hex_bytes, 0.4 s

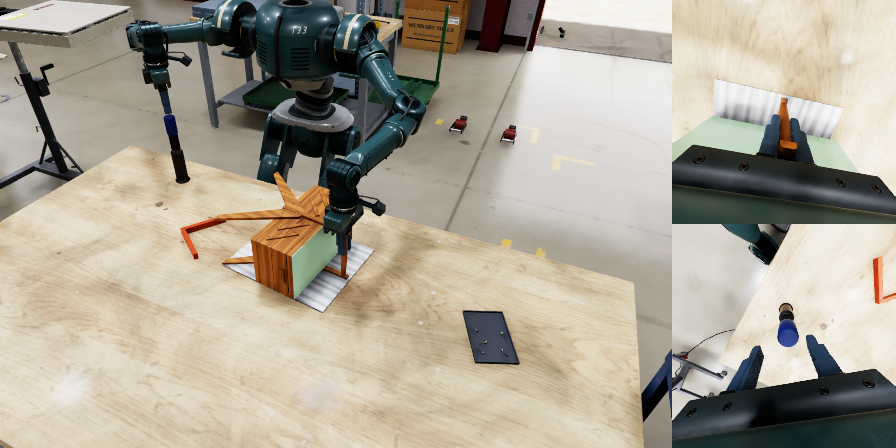R -513 594 1358, 0 100 0, 38 0 -92, 60. L 29 753 880, 3 100 -2, -52 0 -86, 13. Base. Camera 860, 1 61 79, 100 -1 0

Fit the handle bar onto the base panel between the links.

8008008008008008007487F480080080880E7F1B9E800800800
